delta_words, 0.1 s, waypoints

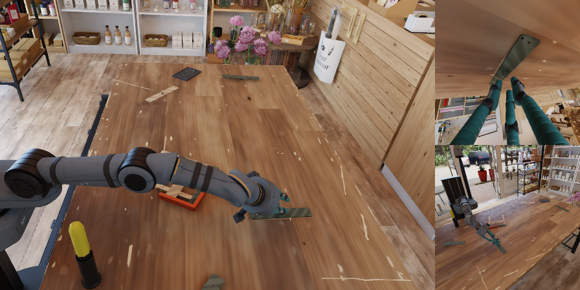R 253 759 719, 58 67 47, -81 38 45, 25. Base. Camera 802, 4 60 80, 100 -6 0

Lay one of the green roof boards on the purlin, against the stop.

R right 0 tipaway 0 B500501500
